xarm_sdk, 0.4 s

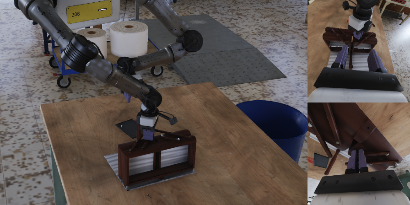R 467 36 180, 0 0 -100, 66 -75 0, 5. L 309 81 274, 90 -25 -36, -27 -96 0, 54. Base. Camera 1778 -906 1174, -71 52 -46, 58 81 2
right.set_servo_cartesian([467.4, 36.3, 180.3, -180.0, 0.3, 41.3])
right.set_gripper_position(46)
left.set_servo_cartesian([308.5, 80.6, 274.0, -179.8, -68.7, -16.1])
left.set_gripper_position(489)
base.move(0.0, 0.0, 0.0)

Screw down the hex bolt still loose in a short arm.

right.set_servo_cartesian([467.6, 36.8, 179.3, -180.1, -0.1, -14.3])
right.set_gripper_position(1)
left.set_servo_cartesian([308.7, 80.7, 274.2, -179.7, -68.6, -16.1])
base.move(0.0, -0.1, 0.0)
